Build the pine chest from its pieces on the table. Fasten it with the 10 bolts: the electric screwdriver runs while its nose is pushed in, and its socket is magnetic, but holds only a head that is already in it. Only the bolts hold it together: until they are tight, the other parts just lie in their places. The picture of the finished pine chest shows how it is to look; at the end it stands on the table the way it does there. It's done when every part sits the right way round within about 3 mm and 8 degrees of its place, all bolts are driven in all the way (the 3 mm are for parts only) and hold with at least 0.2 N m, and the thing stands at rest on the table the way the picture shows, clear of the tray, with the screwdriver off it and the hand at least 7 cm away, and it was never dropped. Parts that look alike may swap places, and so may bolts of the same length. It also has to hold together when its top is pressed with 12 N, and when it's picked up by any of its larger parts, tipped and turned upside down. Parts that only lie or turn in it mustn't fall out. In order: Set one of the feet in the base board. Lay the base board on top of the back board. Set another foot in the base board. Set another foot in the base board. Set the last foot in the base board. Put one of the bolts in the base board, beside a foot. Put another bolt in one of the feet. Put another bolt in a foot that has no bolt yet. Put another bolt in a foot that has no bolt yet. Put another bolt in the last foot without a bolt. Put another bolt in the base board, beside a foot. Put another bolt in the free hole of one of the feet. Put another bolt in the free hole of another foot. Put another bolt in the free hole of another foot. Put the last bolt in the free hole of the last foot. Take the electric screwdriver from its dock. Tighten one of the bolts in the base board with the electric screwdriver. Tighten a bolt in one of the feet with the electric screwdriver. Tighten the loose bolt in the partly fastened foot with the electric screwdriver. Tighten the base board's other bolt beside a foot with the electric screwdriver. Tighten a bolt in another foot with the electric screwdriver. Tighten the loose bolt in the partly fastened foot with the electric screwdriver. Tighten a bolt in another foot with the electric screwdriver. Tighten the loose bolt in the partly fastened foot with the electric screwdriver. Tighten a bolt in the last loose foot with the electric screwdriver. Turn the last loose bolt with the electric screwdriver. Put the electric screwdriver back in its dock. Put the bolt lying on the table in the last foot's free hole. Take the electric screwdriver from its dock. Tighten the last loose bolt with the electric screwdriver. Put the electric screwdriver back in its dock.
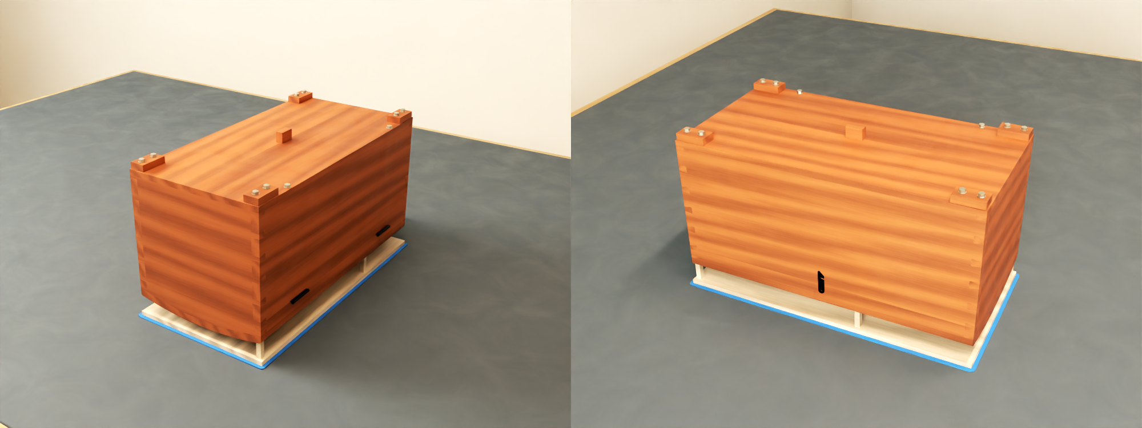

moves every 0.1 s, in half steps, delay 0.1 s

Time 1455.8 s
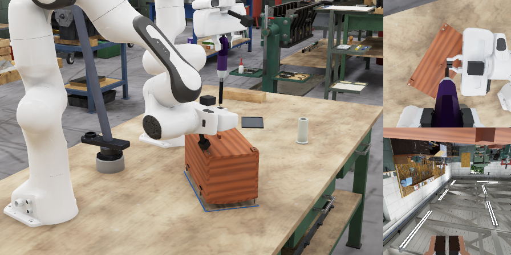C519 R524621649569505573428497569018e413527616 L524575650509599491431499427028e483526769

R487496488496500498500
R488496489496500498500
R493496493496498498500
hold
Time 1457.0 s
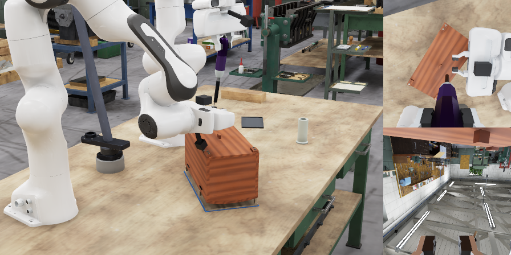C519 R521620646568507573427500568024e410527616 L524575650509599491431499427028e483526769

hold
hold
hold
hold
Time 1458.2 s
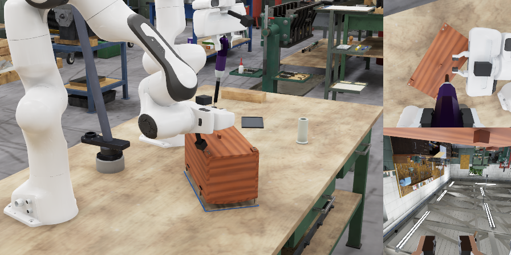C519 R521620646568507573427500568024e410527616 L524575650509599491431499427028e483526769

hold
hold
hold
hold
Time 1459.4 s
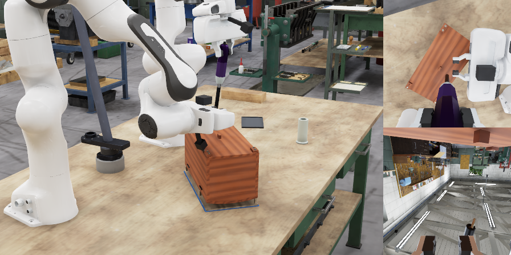C519 R521620646568507573427500568024e410527616 L525582649510599490431499427028e483526769

L501524499500500497500
L501516499500500497500
L501512499
L500504500
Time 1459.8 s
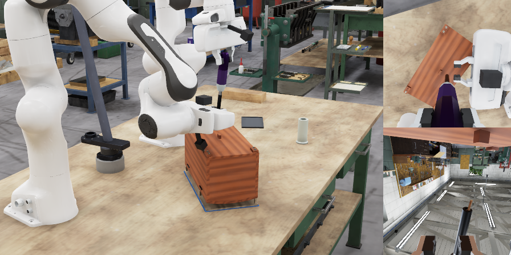C519 R521620646568507573427500568024e410527616 L525586649512599489431500427028e483526769

hold
hold
hold
hold
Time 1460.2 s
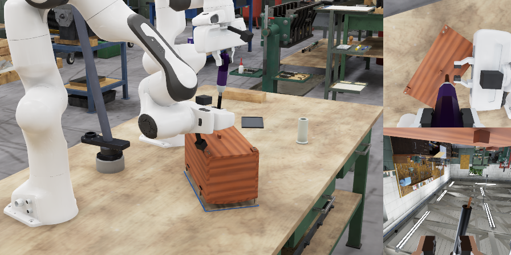C519 R521620646568507573427500568024e410527616 L525586649512599489431500427028e483526769

hold
hold
hold
hold
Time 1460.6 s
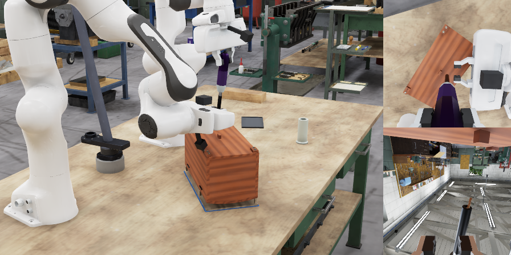C519 R521620646568507573427500568024e410527616 L525586649512599489431500427028e483526769

hold
hold
hold
hold
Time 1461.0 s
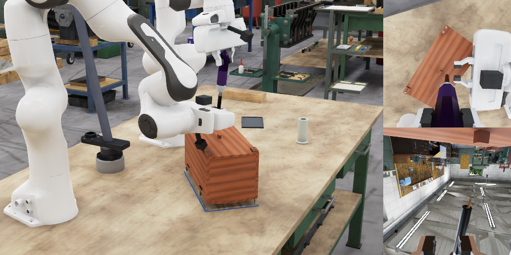C519 R521620646568507573427500568024e410527616 L525586649512599489431500427028e483526769

hold
hold
hold
hold
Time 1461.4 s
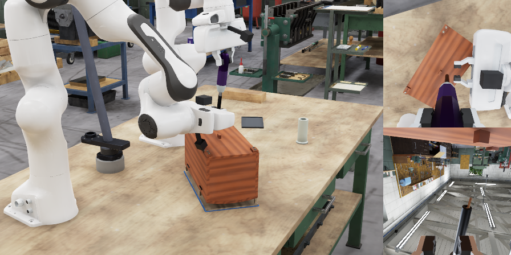C519 R521620646568507573427500568024e410527616 L525586649512599489431500427028e483526769

hold
hold
hold
hold
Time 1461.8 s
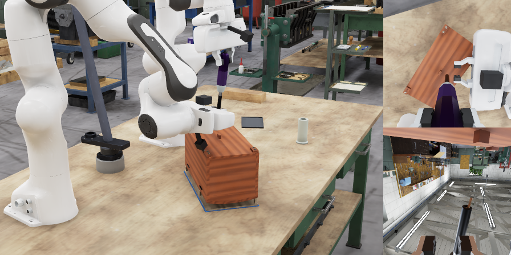C519 R521620646568507573427500568024e410527616 L525586649512599489431500427028e483526769

hold
hold
hold
hold
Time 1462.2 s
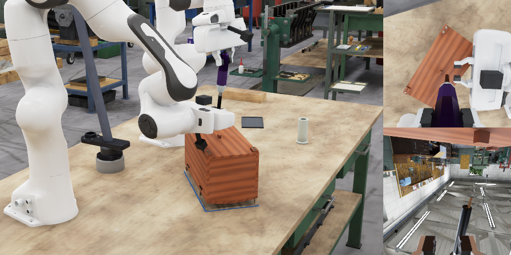C519 R521620646568507573427500568024e410527616 L525586649512599489431500427028e483526769

hold
hold
hold
hold
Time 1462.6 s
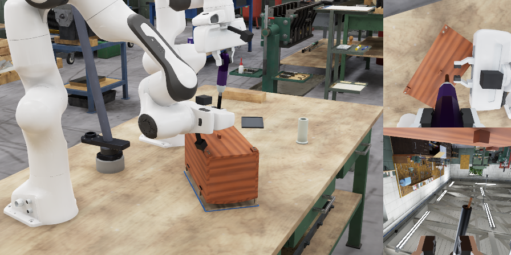C519 R521620646568507573427500568024e410527616 L525586649512599489431500427028e483526769

hold
hold
hold
hold
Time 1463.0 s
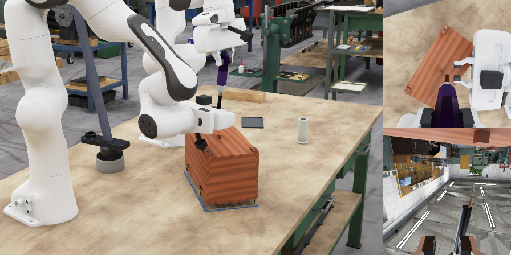C519 R521620646568507573427500568024e410527616 L525586649512599489431500427028e483526769

hold
hold
hold
hold
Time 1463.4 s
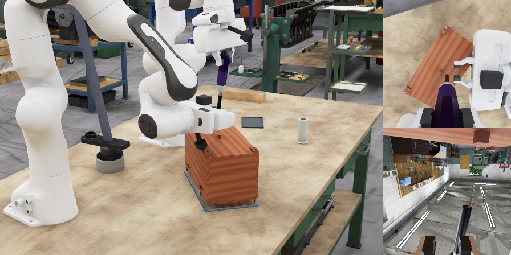C519 R521620646568507573427500568024e410527616 L525586649512599489431500427028e483526769

hold
hold
hold
hold
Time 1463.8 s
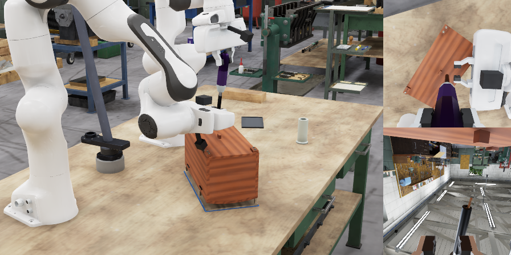C519 R521620646568507573427500568024e410527616 L525586649512599489431500427028e483526769

hold
hold
hold
hold
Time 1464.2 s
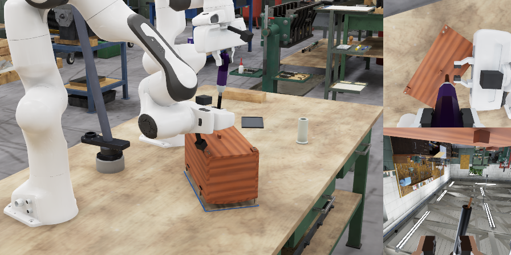C519 R521620646568507573427500568024e410527616 L525586649512599489431500427028e483526769

hold
hold
hold
hold
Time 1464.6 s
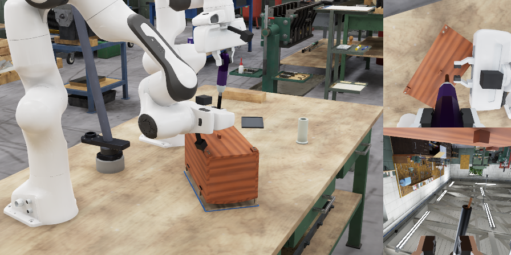C519 R521620646568507573427500568024e410527616 L525586649512599489431500427028e483526769

hold
hold
hold
hold
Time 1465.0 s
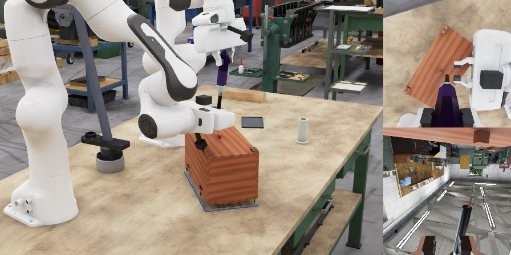C519 R521620646568507573427500568024e410527616 L525586649512599489431500427028e483526769

hold
hold
hold
hold
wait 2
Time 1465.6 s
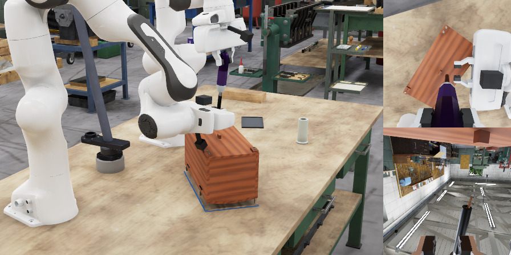C519 R521620646568507573427500568024e410527616 L525586649512599489431500427028e483526769

hold
hold
hold
hold
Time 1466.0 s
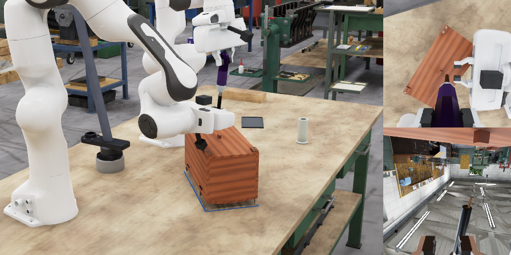C519 R521620646568507573427500568024e410527616 L525586649512599489431500427028e483526769

hold
hold
hold
hold
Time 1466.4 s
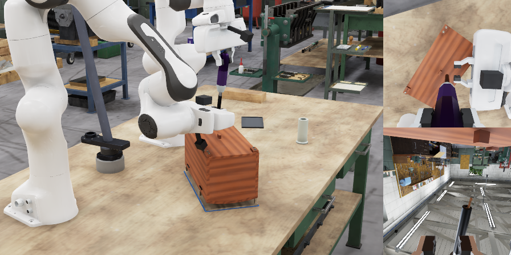C519 R521620646568507573427500568024e410527616 L525586649512599489431500427028e483526769

hold
hold
hold
hold
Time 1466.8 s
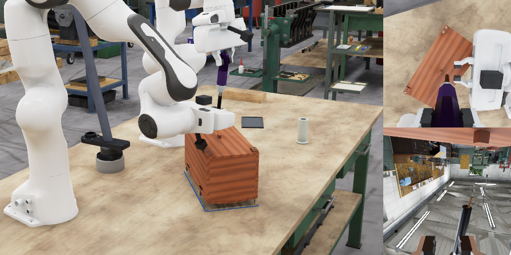C519 R521620646568507573427500568024e410527616 L525586649512599489431500427028e483526769

hold
hold
hold
hold
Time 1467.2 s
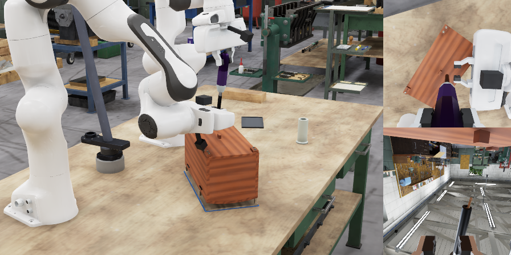C519 R521620646568507573427500568024e410527616 L525586649512599489431500427028e483526769

hold
hold
hold
hold
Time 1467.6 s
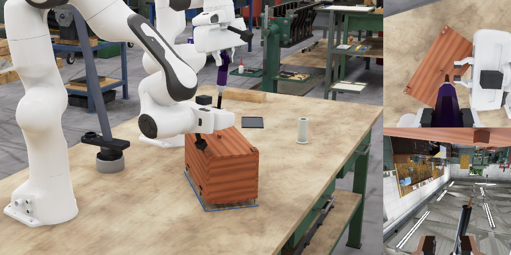C519 R521620646568507573427500568024e410527616 L525586649512599489431500427028e483526769

hold
hold
hold
hold
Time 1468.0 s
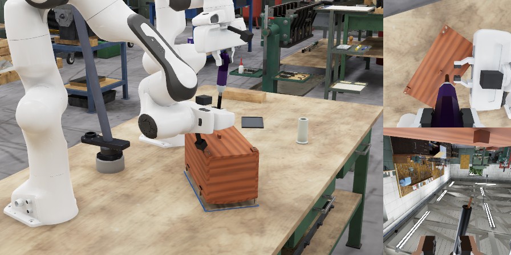C519 R521620646568507573427500568024e410527616 L525586649512599489431500427028e483526769

hold
hold
hold
hold
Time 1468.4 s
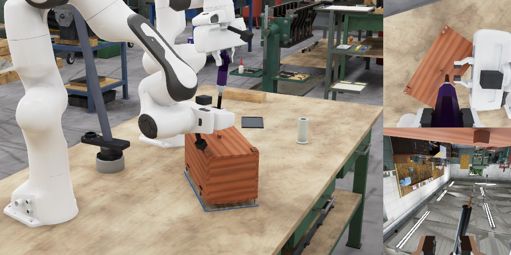C519 R521620646568507573427500568024e410527616 L525586649512599489431500427028e483526769

hold
hold
hold
hold
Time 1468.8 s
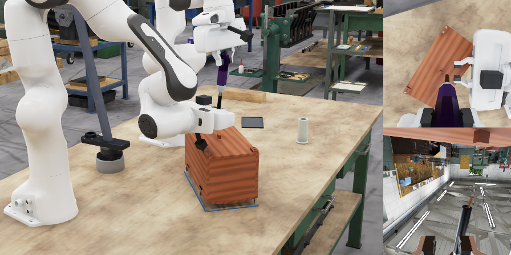C519 R521620646568507573427500568024e410527616 L525586649512599489431500427028e483526769

hold
hold
hold
hold
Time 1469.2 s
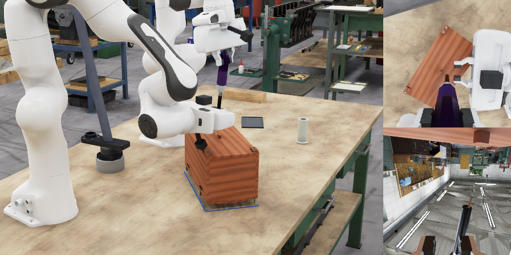C519 R521620646568507573427500568024e410527616 L525586649512599489431500427028e483526769

hold
hold
hold
hold
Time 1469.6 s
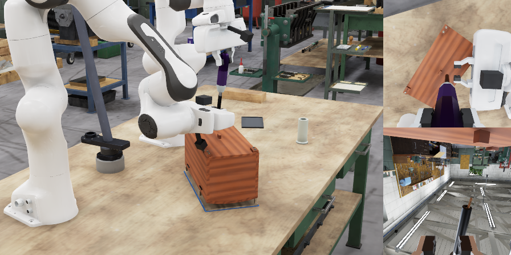C519 R521620646568507573427500568024e410527616 L525586649512599489431500427028e483526769

hold
hold
hold
hold
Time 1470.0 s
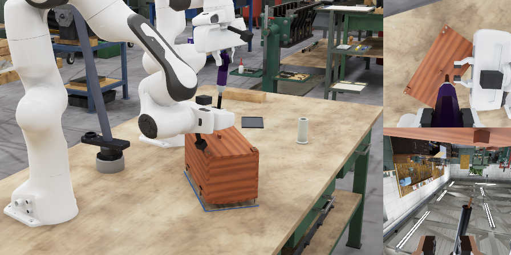C519 R521620646568507573427500568024e410527616 L525586649512599489431500427028e483526769

hold
hold
hold
hold
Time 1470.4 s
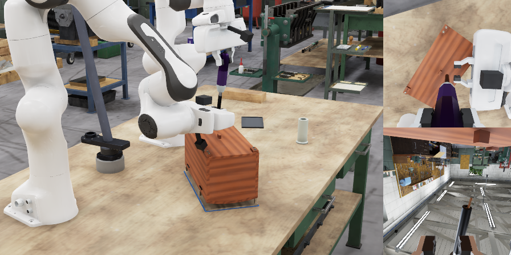C519 R521620646568507573427500568024e410527616 L525586649512599489431500427028e483526769

hold
hold
hold
hold
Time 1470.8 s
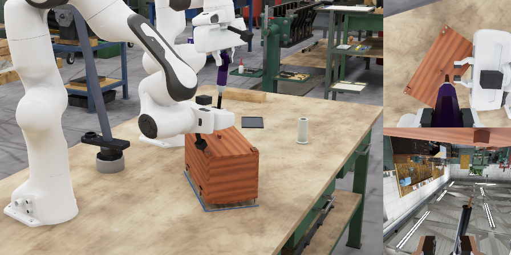C519 R521620646568507573427500568024e410527616 L525586649512599489431500427028e483526769

hold
hold
hold
hold
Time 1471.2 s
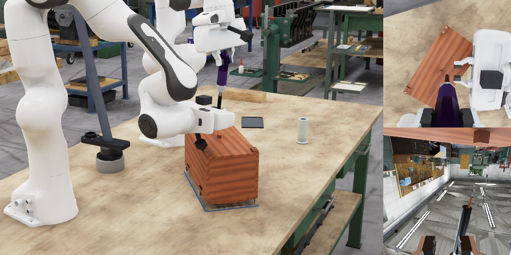C519 R521620646568507573427500568024e410527616 L525586649512599489431500427028e483526769

hold
hold
hold
hold
